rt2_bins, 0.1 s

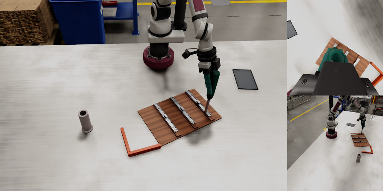R 406 173 923, 19 26 -95, 81 -59 0, 27. Camera 1082 -115 1591, -70 2 -72, 3 100 0

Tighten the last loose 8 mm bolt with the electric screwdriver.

0 128 129 128 128 128 128 255
